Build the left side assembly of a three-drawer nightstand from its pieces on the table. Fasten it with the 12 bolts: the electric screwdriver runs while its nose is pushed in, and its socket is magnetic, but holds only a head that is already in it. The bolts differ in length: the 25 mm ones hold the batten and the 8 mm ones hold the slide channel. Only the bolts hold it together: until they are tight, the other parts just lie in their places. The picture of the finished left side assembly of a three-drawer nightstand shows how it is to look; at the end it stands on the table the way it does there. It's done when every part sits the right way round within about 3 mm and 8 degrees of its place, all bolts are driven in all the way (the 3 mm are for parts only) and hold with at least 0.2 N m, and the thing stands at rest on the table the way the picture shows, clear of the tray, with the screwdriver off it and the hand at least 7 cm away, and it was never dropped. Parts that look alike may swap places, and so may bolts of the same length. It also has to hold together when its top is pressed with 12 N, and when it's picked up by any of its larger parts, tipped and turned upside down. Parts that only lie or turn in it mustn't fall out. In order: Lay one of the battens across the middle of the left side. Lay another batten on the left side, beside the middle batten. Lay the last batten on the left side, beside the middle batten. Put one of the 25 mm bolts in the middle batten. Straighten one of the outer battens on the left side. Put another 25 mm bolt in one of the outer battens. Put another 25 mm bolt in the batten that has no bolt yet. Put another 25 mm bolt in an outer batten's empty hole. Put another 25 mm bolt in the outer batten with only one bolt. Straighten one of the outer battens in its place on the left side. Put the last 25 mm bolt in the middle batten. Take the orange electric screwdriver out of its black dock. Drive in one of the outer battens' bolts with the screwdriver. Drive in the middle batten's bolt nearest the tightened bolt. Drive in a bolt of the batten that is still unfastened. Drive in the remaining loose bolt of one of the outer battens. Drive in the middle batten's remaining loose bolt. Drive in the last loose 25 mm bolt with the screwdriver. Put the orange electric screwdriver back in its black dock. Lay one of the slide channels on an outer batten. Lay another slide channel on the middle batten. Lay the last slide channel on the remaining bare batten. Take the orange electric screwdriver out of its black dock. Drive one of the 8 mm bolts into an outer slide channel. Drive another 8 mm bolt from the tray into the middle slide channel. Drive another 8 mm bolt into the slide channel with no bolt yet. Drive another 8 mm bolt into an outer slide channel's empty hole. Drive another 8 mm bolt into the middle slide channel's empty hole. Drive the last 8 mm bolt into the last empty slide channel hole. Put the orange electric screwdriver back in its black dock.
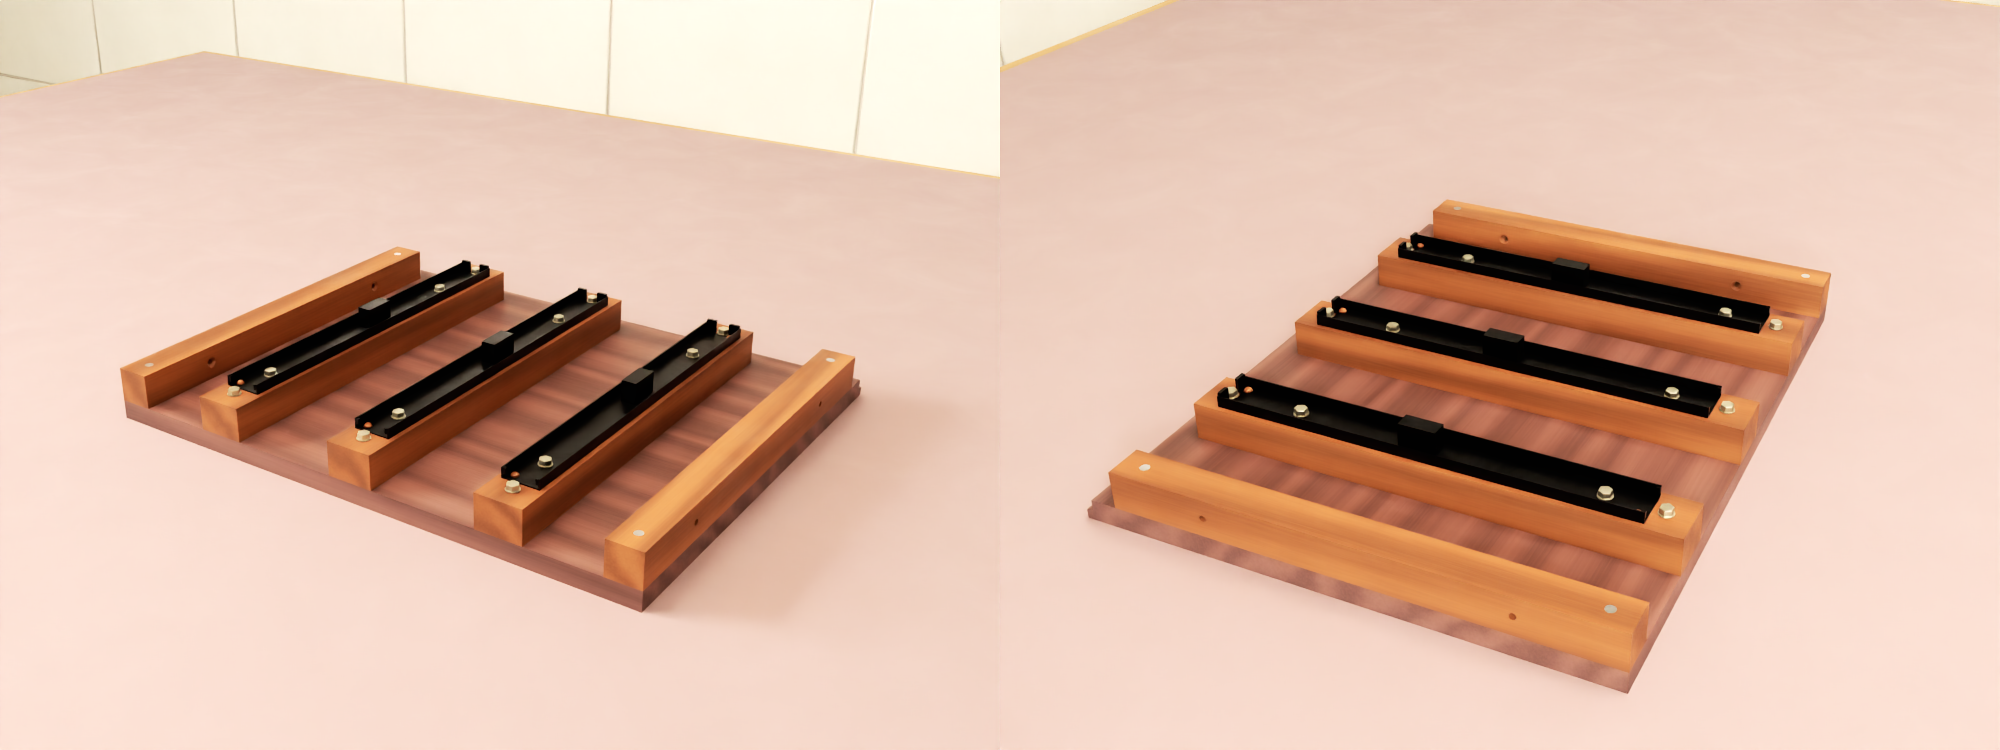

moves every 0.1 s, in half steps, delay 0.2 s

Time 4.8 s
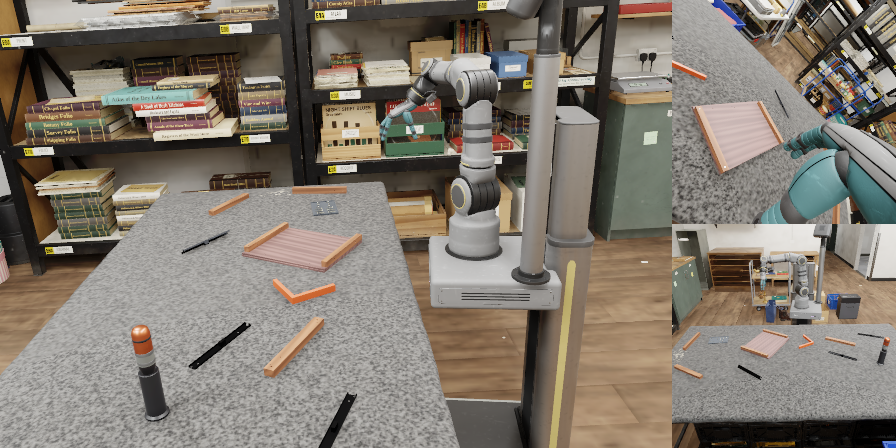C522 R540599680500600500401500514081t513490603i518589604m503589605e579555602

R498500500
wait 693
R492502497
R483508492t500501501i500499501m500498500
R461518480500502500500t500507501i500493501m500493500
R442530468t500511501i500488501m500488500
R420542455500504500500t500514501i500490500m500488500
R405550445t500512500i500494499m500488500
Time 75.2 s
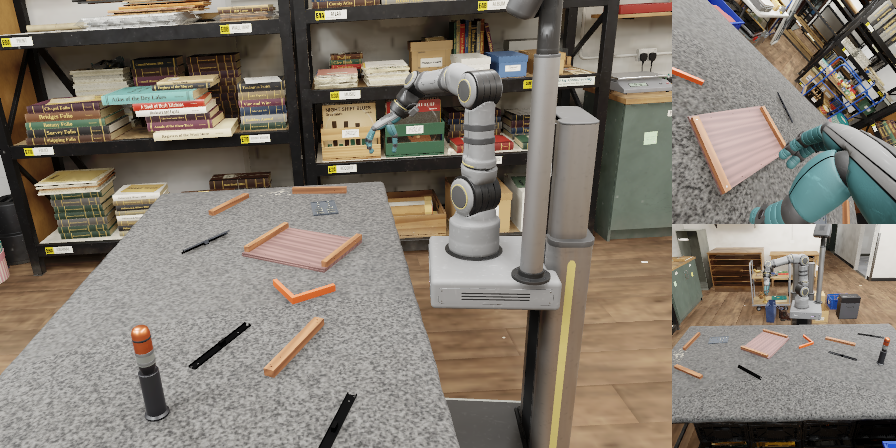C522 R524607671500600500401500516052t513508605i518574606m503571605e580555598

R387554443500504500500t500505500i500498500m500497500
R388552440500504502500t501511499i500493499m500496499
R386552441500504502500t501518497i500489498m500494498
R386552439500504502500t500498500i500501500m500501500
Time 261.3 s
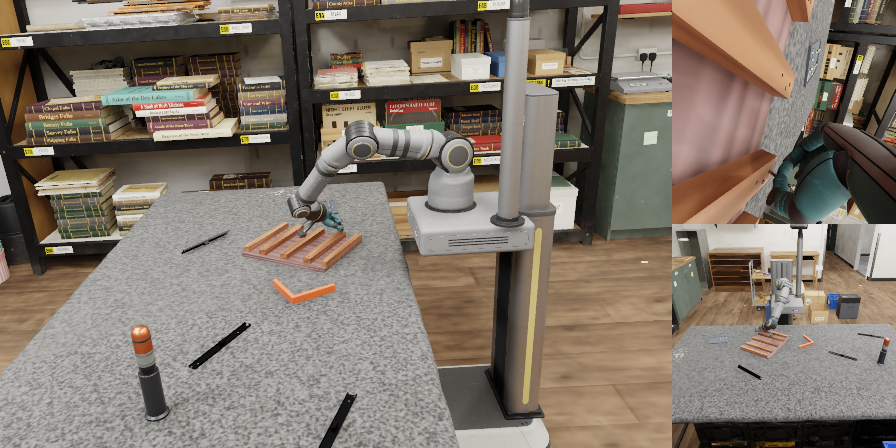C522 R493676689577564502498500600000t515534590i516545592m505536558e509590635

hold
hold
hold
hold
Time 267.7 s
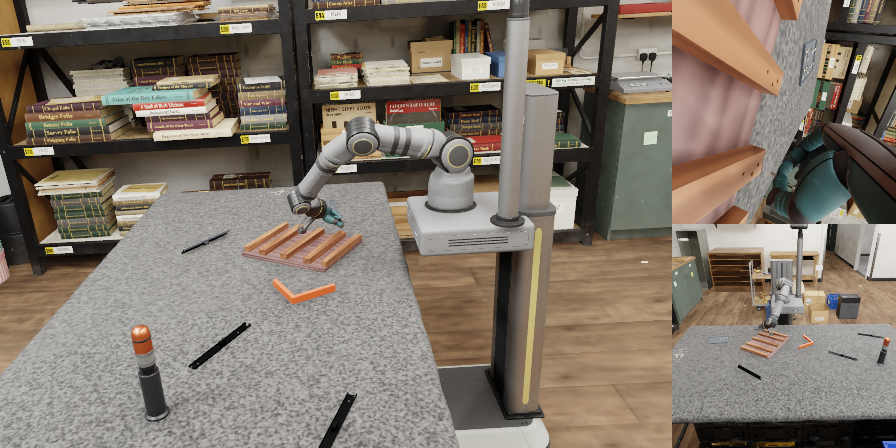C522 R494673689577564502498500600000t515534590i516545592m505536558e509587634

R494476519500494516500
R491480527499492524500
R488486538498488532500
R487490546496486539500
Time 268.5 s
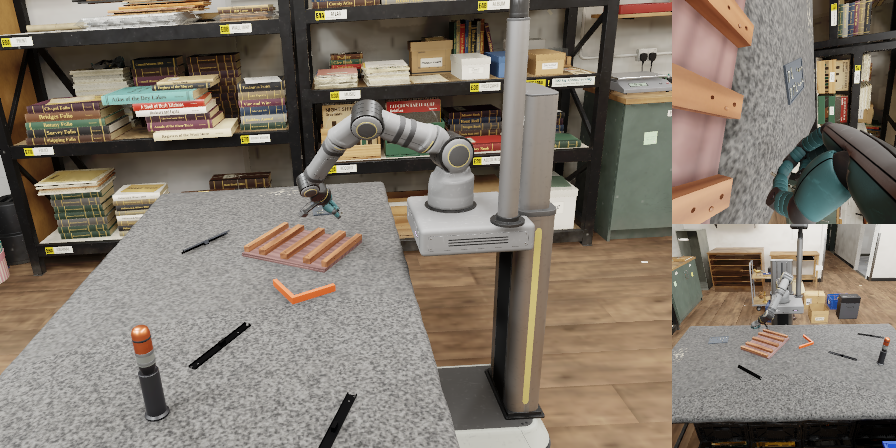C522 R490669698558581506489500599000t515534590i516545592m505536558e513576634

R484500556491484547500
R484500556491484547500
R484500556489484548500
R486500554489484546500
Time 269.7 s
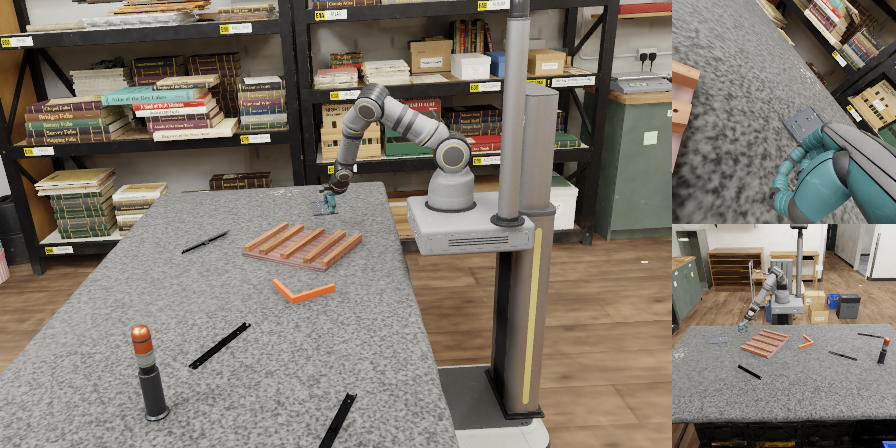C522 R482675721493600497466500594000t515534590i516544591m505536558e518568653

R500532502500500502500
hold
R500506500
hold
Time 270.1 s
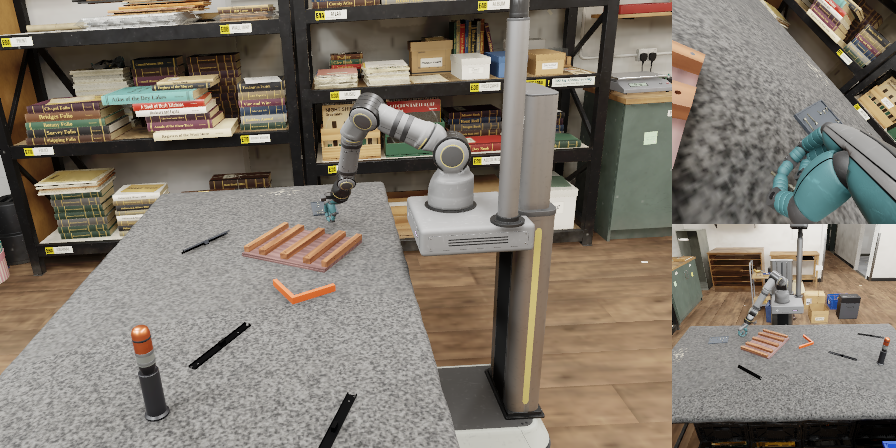C522 R482683722491600496465500594000t515534590i516544591m505536558e515575655

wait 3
R500500500
R500502500
R500506500
R500510500i500499500
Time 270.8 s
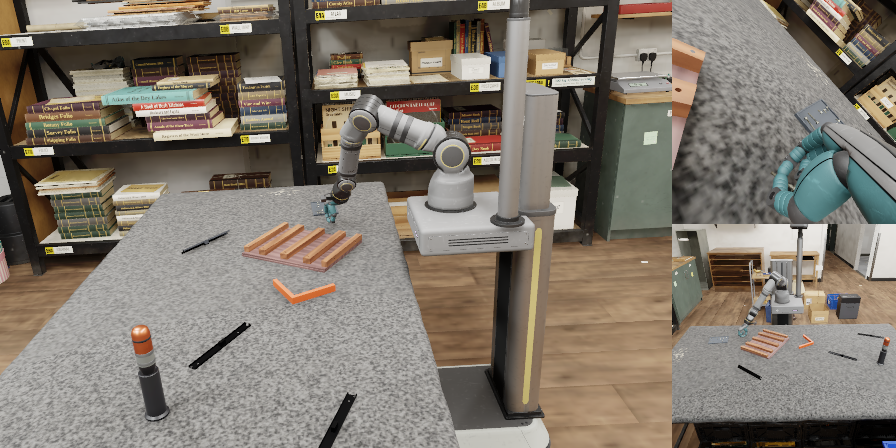C522 R482683722491600496466500594000t515534590i516544591m505536558e514576655

R500512502
R500512500
R500512500
R500512500t500502499i500498499
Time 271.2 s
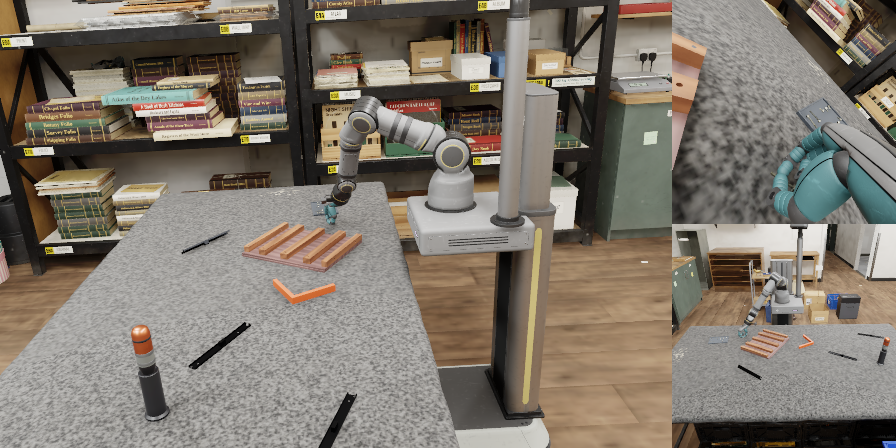C522 R482685722491600496466500594000t515534590i516544592m505536558e514577655

R500510500
R500508500
R500506500
R500506500
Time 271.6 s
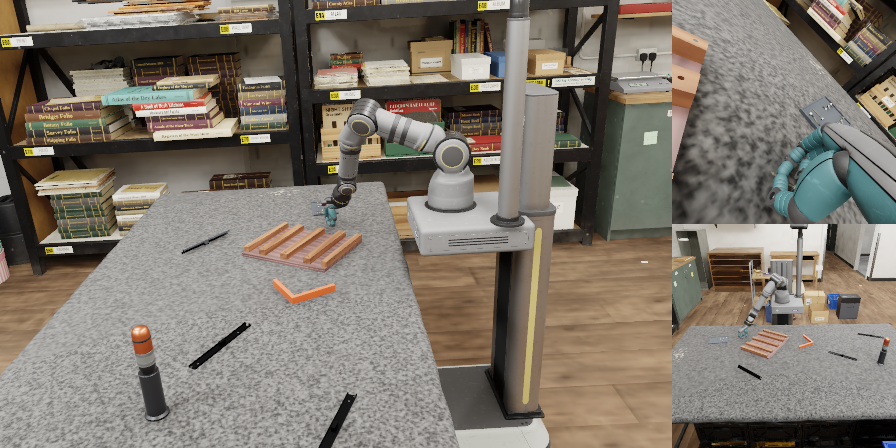C522 R482686722491600496466500594000t515534590i516544592m505536558e513579655

hold
R500500500
hold
hold
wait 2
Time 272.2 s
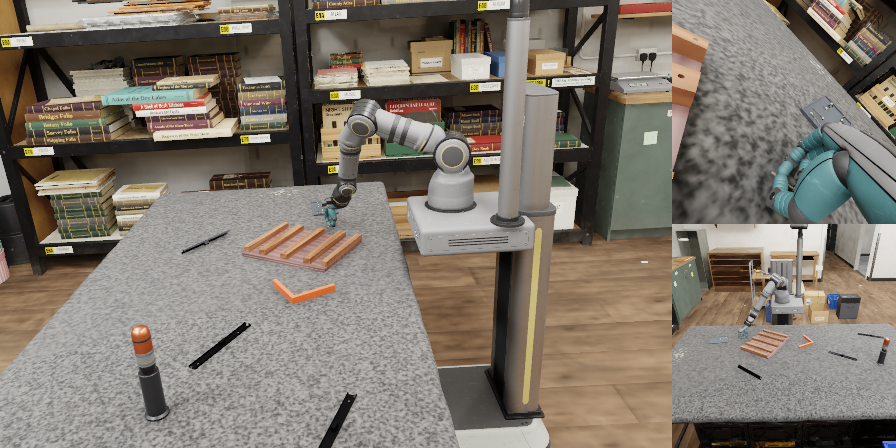C522 R482687722491600496466500594000t515534590i516544592m505536558e513579655

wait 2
Rt500501499i500499499
Rt500501500i500499500
Rt500499500i500501500
Rt500498500i500502500
Rt500497500i500503500
Rt500497500i499504500
Rt500497500i499504500m500500502
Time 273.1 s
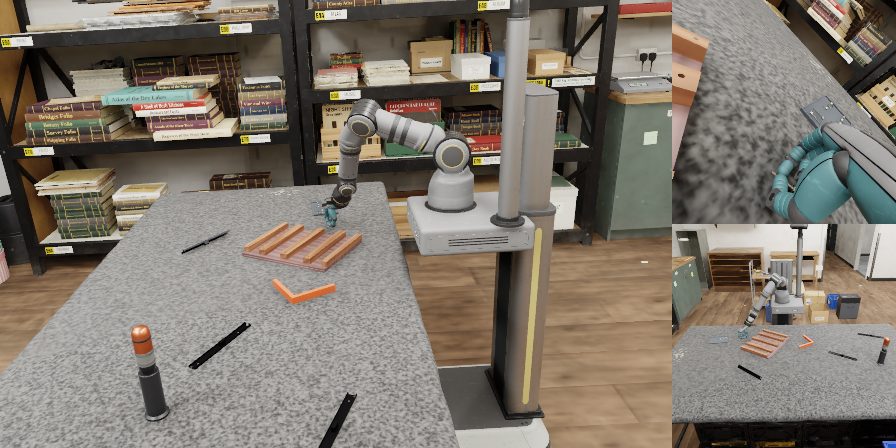C522 R482687722491600496466500594000t514533590i516546591m505536558e513579655

Rm500500503
Rt500498500
Rm500500502
hold
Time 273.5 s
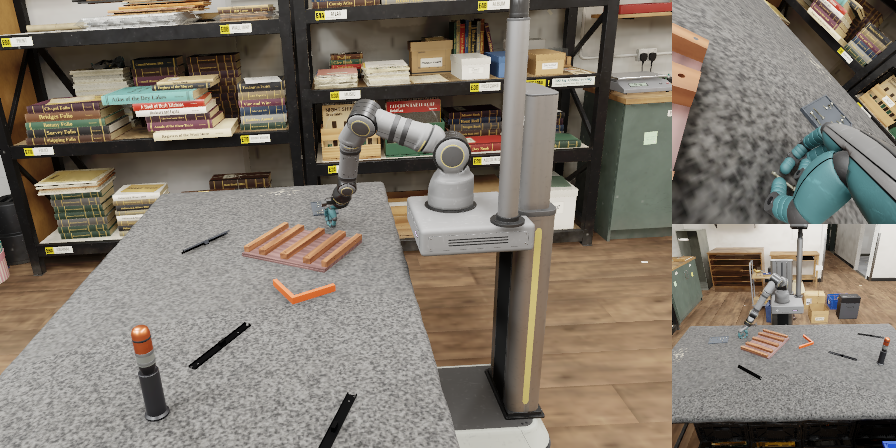C522 R482687722491600496466500594001t514529590i515550592m505536561e513579655

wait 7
R500496502
R500494502
R504488504
R510484503
R521480508
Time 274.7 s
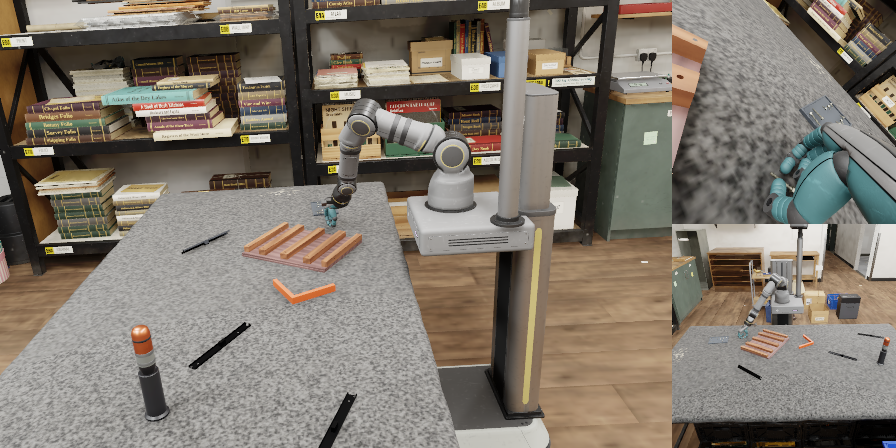C522 R482686723491600496466500594002t514529590i515550592m505536562e513579655

R529480511
R532482512
R532488512
R523492509
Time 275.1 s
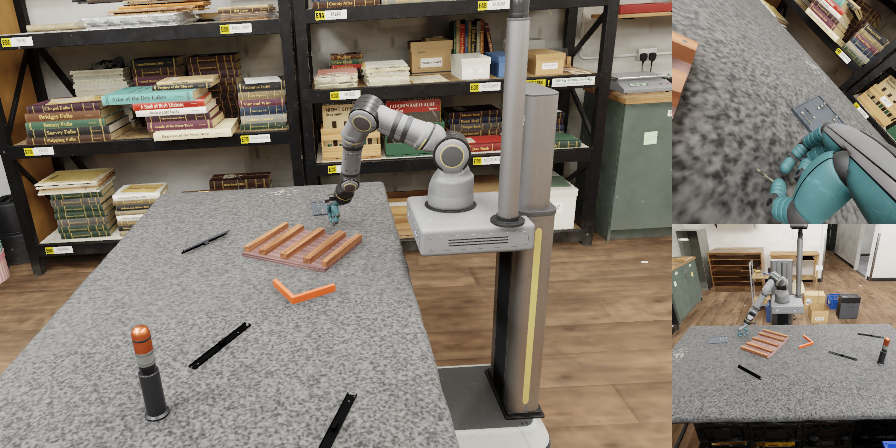C522 R485684724491600497466500594002t514529590i515550592m505536562e514576656

R515496506
hold
hold
hold
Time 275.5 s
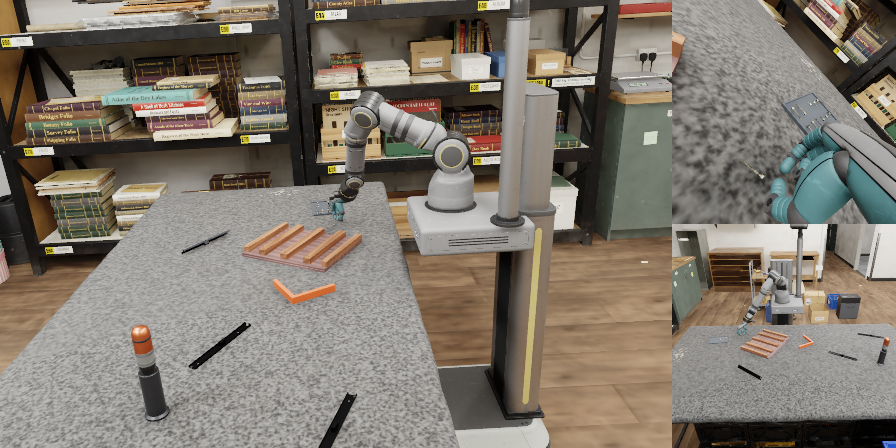C522 R488682725491600496466500594002t514529590i515550592m505536562e516574657

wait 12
R498500500
hold
R494502499
R492504497
R489504493
R487504493
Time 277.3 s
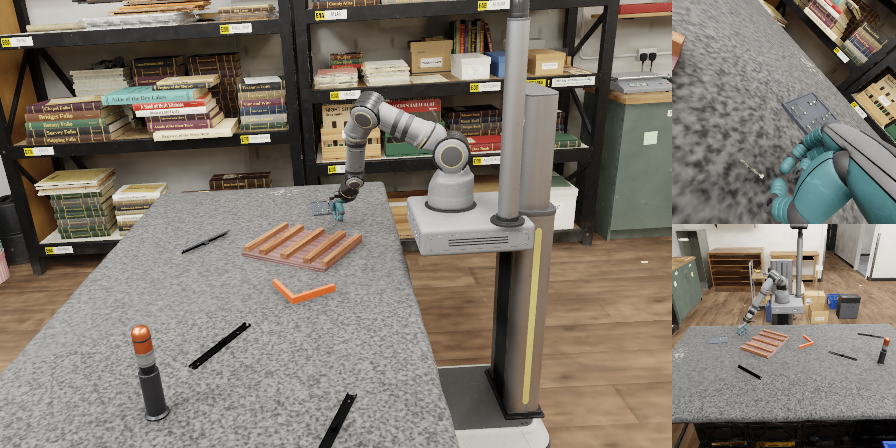C522 R488682725491600496466500594002t514529590i515550592m505536562e516574657

R487504493
R487506493
R489506493
R489506493
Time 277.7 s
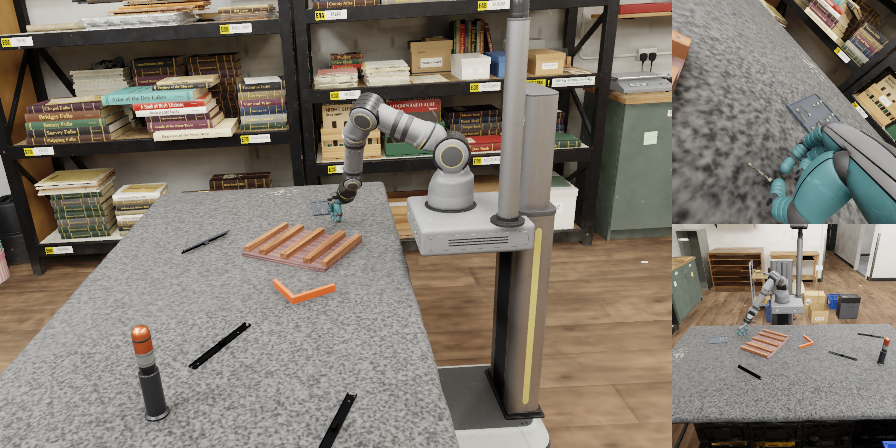C522 R486683724491600496466500594002t514529590i515550592m505536562e515575656

R489506493
R489508495
R489510495
R494510499
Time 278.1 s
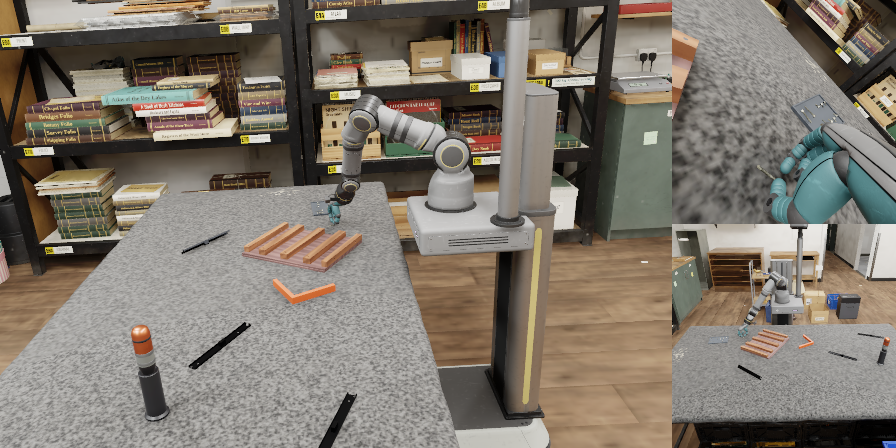C522 R485684723491600496466500594002t514529590i515550592m505536562e514576656

R496510498
R498508500
R500508500
hold
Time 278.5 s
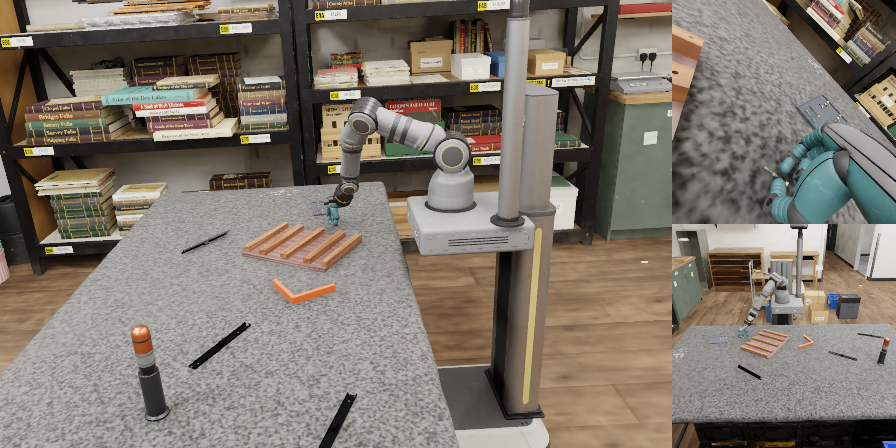C522 R484686723491600496466500594002t514529590i515550592m505536562e514578655

R500504502
R500504502
R500504502
R500506500
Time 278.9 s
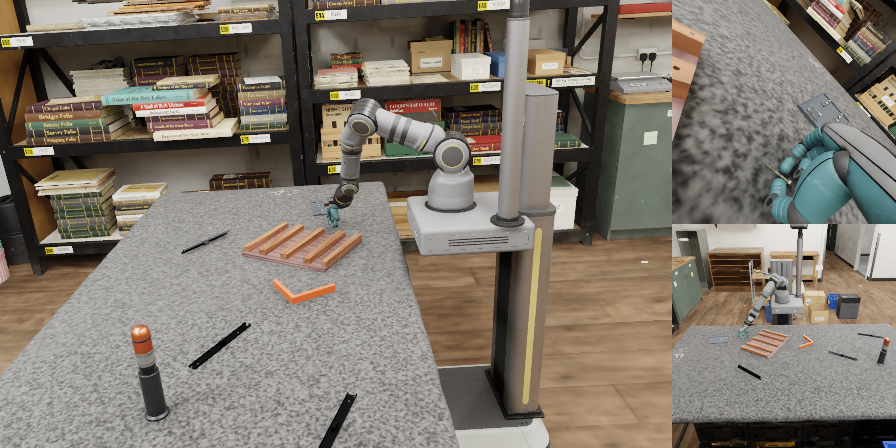C522 R484687723491600496466500594002t514529590i515550592m505536562e513579655

R500500500
hold
Ri500501501
Rt500500501
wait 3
Rt500501500i500499500
Rt500504500i500495500
hold
Rt500504500i501495500
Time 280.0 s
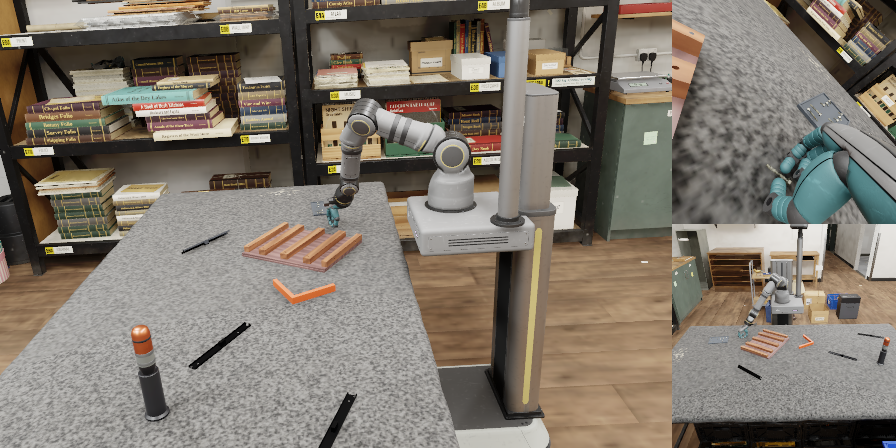C522 R484687723491600496466500594001t515529590i515550592m505536562e513579655

Rt500503500i501495500
Rt500503500
Rt500500499i500499499
R500502500m500500498
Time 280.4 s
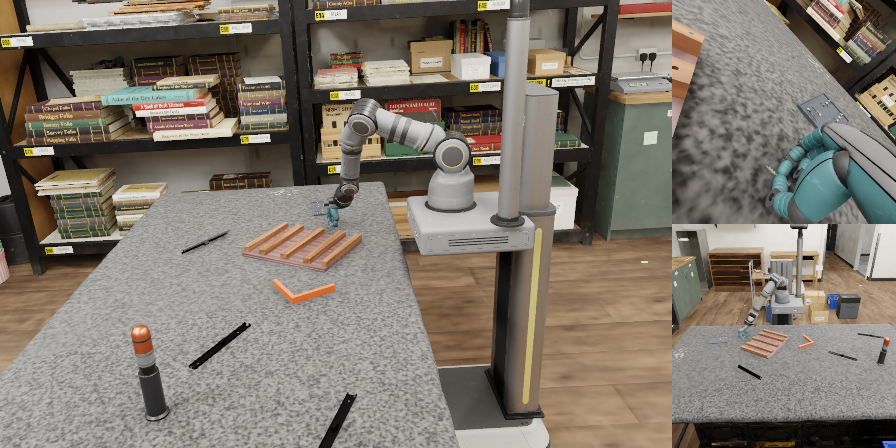C522 R484687723491600497466500594000t515533591i516544592m505536562e513579655

Rt500501498
Rt500502499i500498499m500500498
Rm500500498
Re505494511
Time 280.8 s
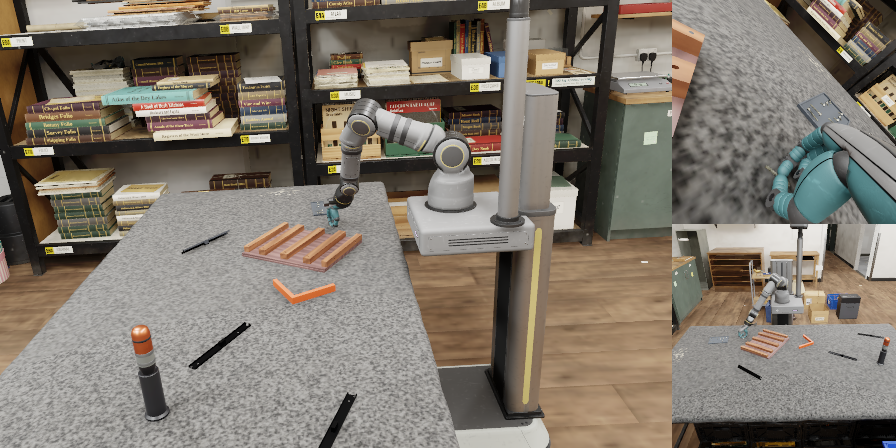C522 R484687723491600496466500594000t515533590i516544591m505536560e513579655

Rm500501498
hold
hold
hold
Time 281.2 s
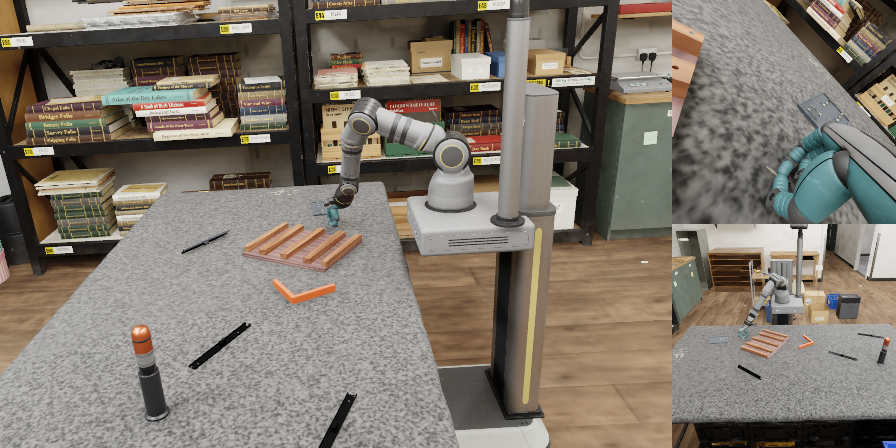C522 R484687723491600496466500594000t515533590i516544591m505537558e514578656

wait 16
R500500500
R500498500
R500492500
R500482500
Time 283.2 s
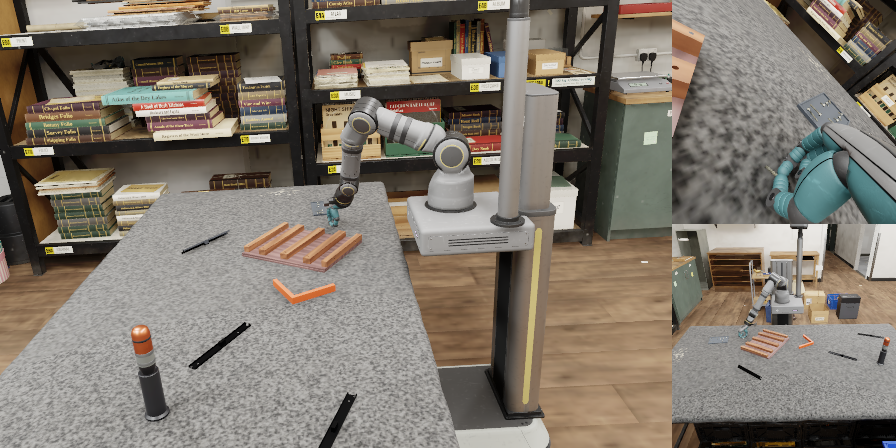C522 R484687723491600496466500594000t515533590i516544591m505537558e514578657

R500466500t501501500
R500452500
R502438498500498498500
R501428494502496496500
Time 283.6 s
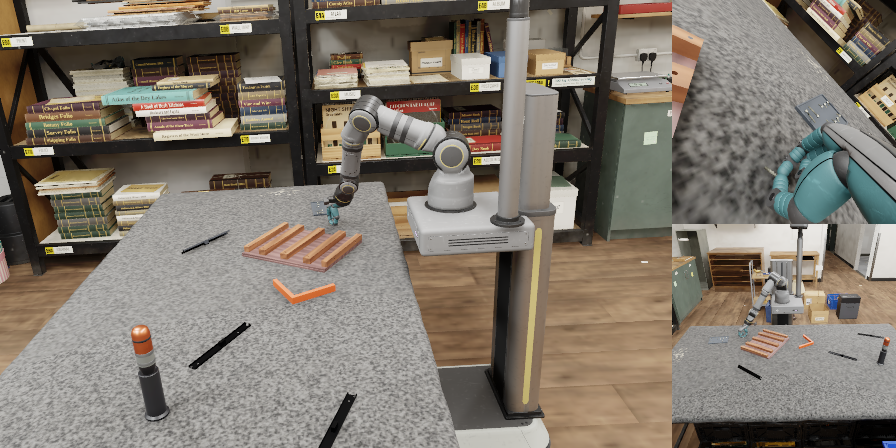C522 R484685723491600496466500594000t515533590i516544591m505537558e515576657

R502430486505494487500
R505442475508492479500
R508460463511490471500
R509478455514486464500
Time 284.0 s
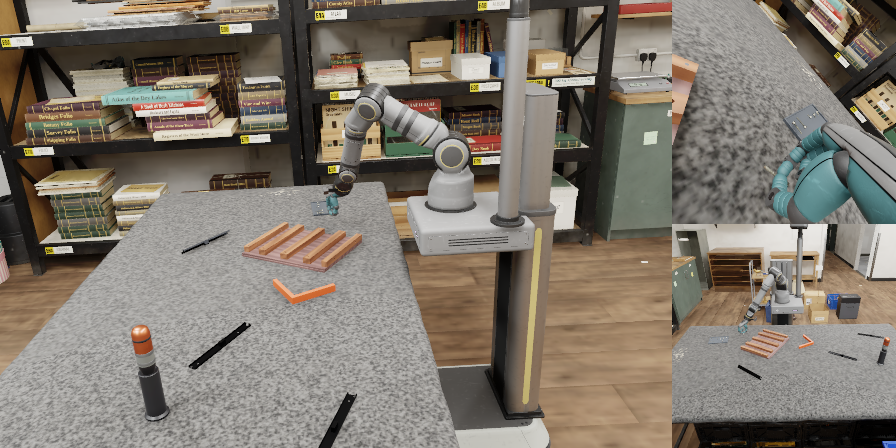C522 R484675722493600497464500593000t515533590i516544591m505537558e519567655

R510490448517484460500
R510494446519484459500
R512498446521484459500
R512498446521484459500
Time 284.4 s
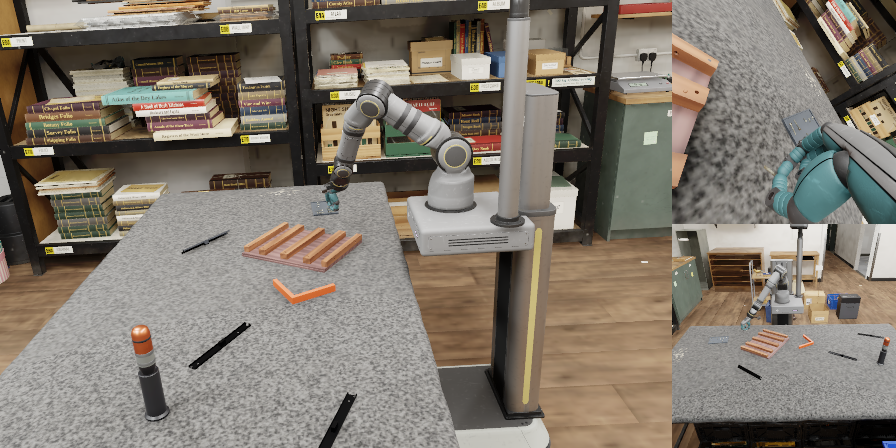C522 R486670716510599504458501591000t515533590i516544591m505537558e519565645

R512498446523484459500e496528418
R512498446523484459500
R512500446526484461500
R512500448526484461500
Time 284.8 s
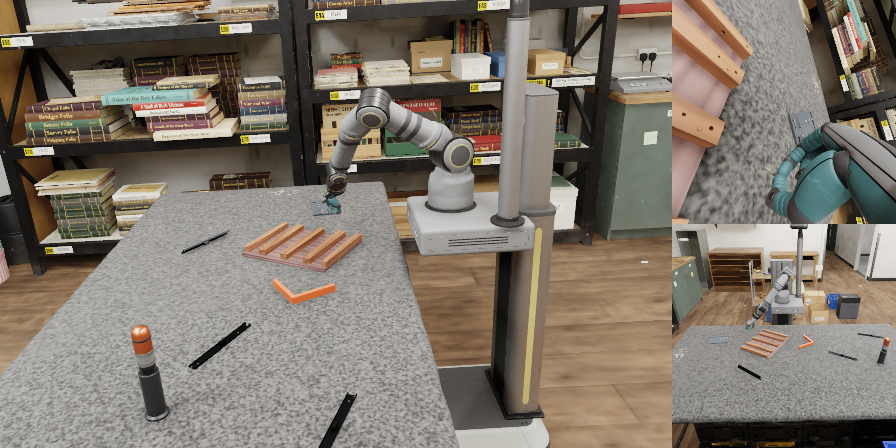C522 R488669707530594517450501587000t515533590i516544591m505537558e518569631

R512500446526484461500
R510498448526484463500
R511498452526486467500
R511500458523488471500t499501499
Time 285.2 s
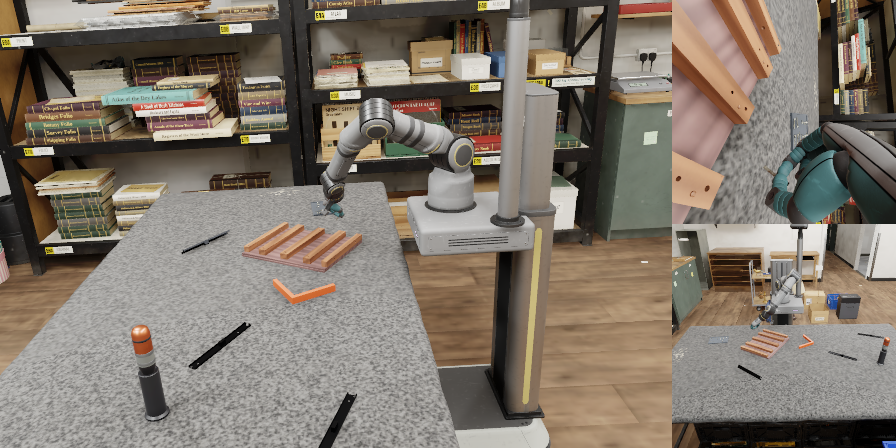C522 R491669699547582533443500582000t515533590i516544591m505537558e519574619

R510500469518490478500
R506500479512492484500
R503500488507496491500
hold
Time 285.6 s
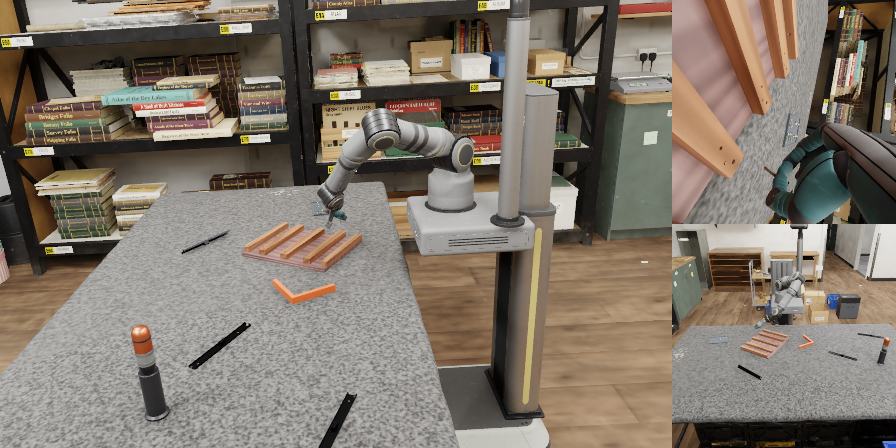C522 R493668693557568546437500578000t515533590i516544591m505537558e521579610

hold
hold
R500500502
hold
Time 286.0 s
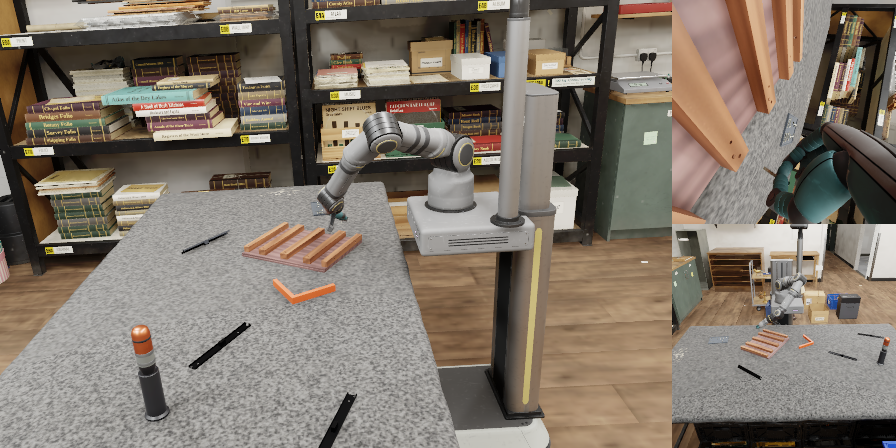C522 R493668691558565549436500576000t514533590i516544591m505537558e521580608

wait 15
Rt501501500
hold
hold
hold
hold
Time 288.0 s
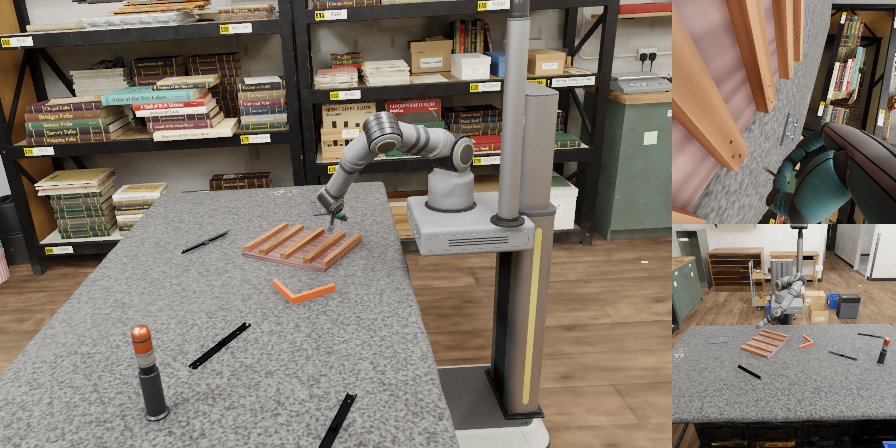C522 R493668691558565549436500576000t515533590i516544591m505537558e521580608

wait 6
R500504500
R498508500
R498514500
R498520502
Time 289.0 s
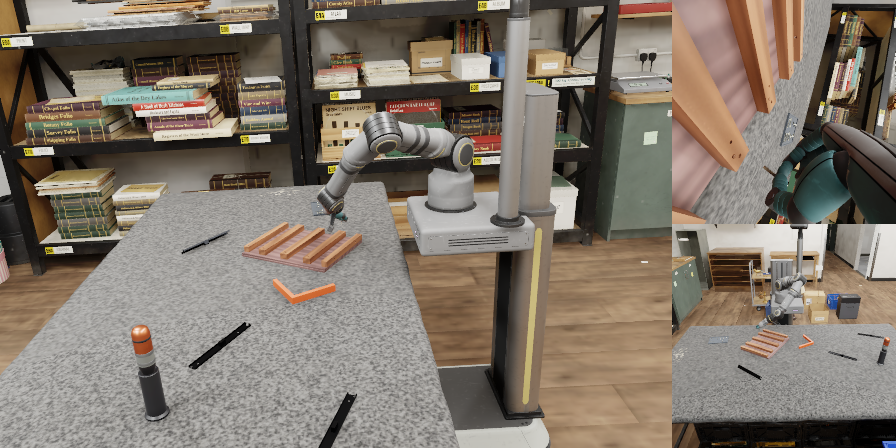C522 R493668691558565549436500576000t515533590i516544591m505537558e521580608

R498524502
R498526502
R498522502
R496516502
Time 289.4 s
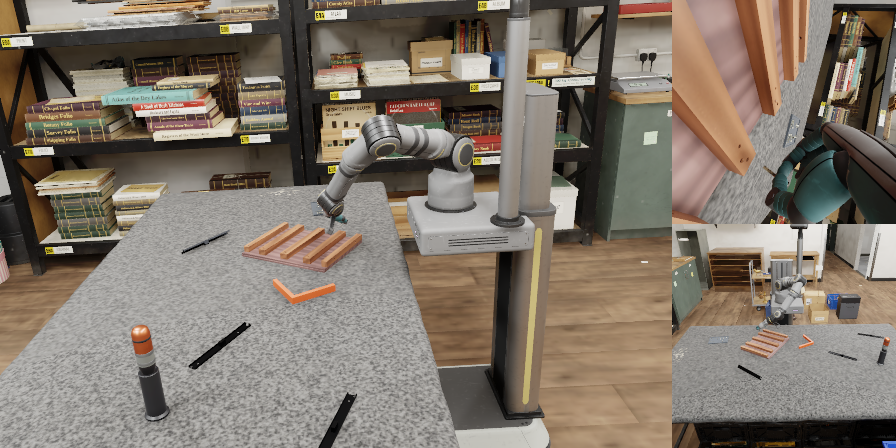C522 R493671691558565549436500576000t515533590i516544591m505537558e520583608

hold
hold
hold
hold
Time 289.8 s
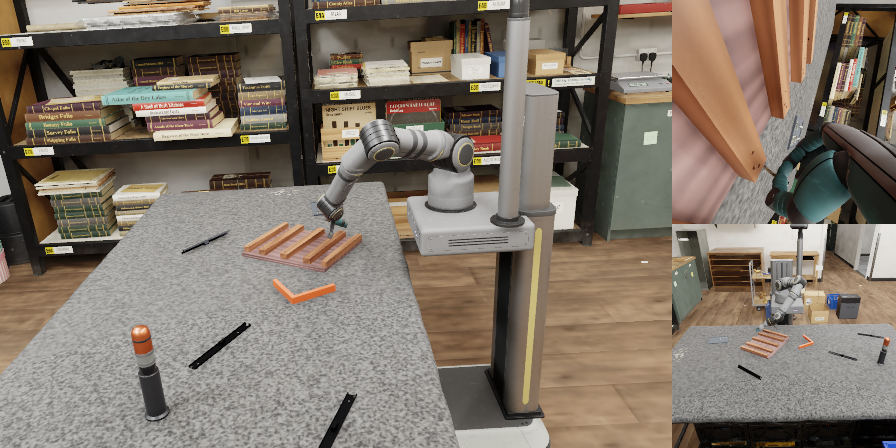C522 R493674691558565549436500576000t515533590i516544591m505537558e519585609

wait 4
R500500500
Rt499501499
hold
hold
Rt500501500
hold
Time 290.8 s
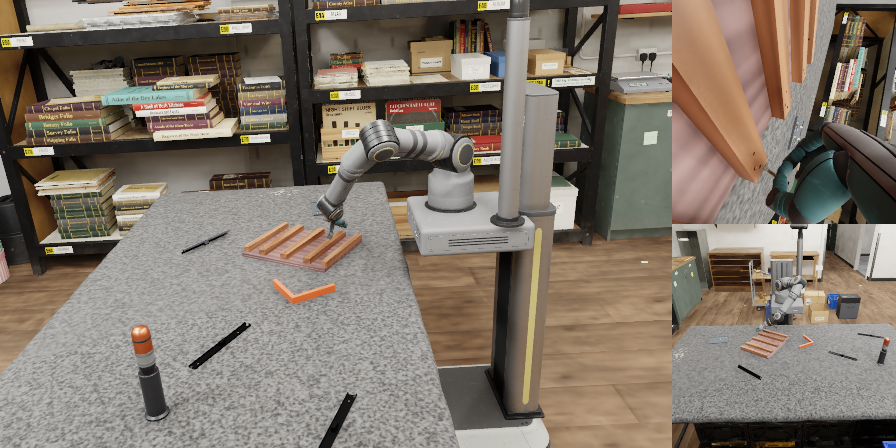C522 R492674691558565549436500576000t515533590i516544591m505537558e519585609

hold
hold
hold
hold
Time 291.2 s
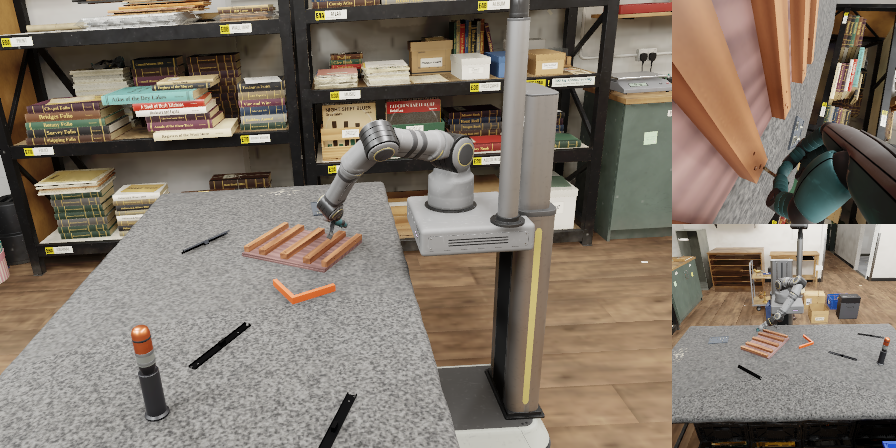C522 R492674691558565549436500576000t514533590i516544591m505537558e519585609

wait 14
R500500502
hold
R502504504
hold
R502506504
R500504502
R500504502
hold
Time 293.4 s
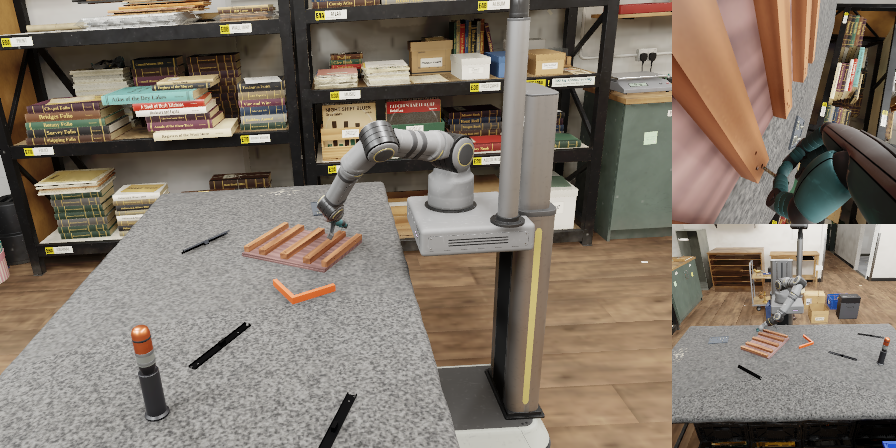C522 R493675692558565549436500576000t514533590i516544591m505537558e519586609

R500504502
hold
hold
hold
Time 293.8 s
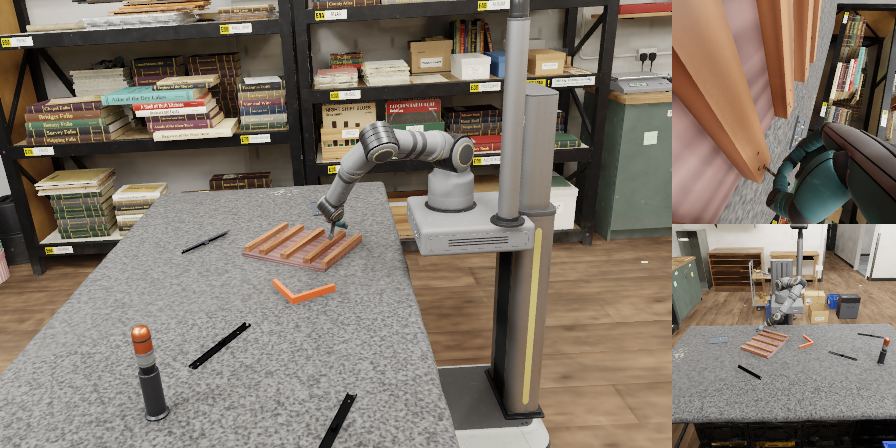C522 R493675692558565549436500576000t514533590i516544591m505537558e519586609

hold
hold
hold
hold
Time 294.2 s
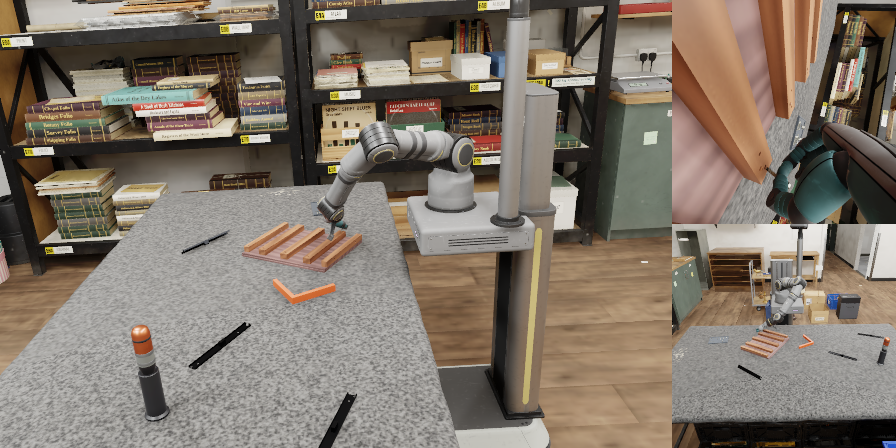C522 R493675692558565549436500576000t514533590i516544592m505537558e519586609

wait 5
Rt501502500
hold
hold
Rt501501499
hold
Rt500501499
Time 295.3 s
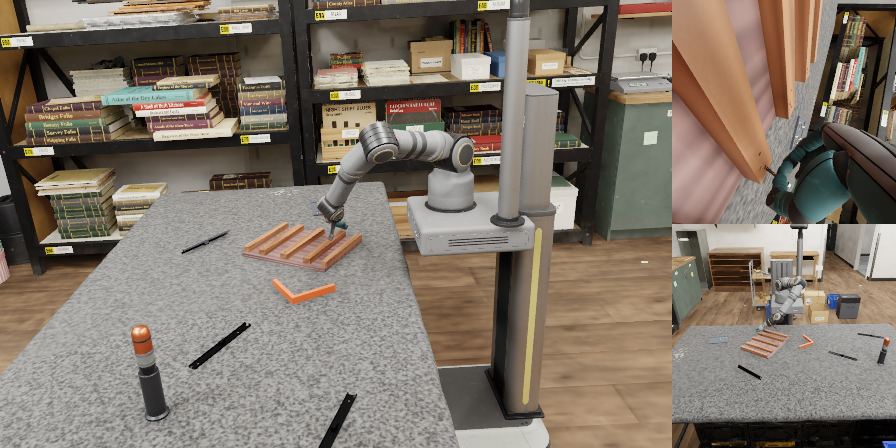C522 R493675692558565549436500576000t515533591i516544592m505537558e519586609

R498498500
R498494500
R498492500
R500490502
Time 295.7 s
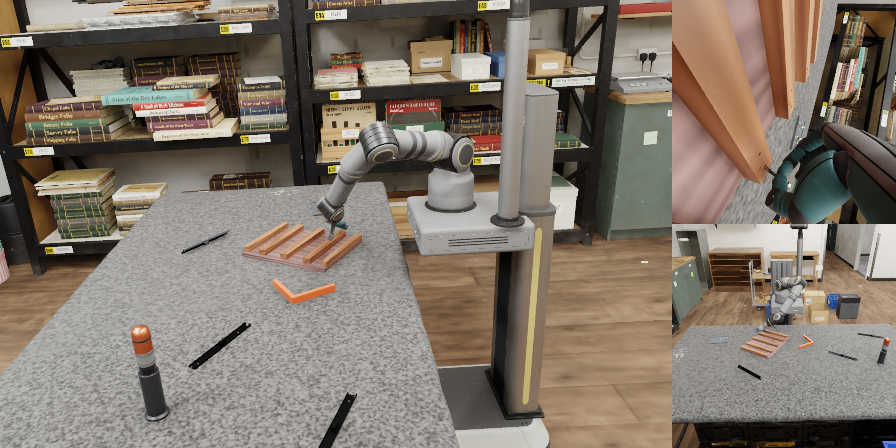C522 R493675692558565549436500576000t515533590i516544592m505537558e519586609

hold
hold
hold
hold
